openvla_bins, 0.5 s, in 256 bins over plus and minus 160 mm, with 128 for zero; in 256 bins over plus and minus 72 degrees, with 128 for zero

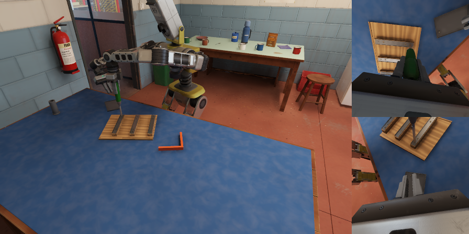R -458 -179 1385, 46 89 3, -71 39 -59, 12. L -354 -159 1202, 1 84 54, 15 -54 83, 28. Base. Camera 734, -1 -84 -55

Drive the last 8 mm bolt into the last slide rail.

130 133 130 129 118 128 27 128 116 120 128 128 128 0 128 128 128
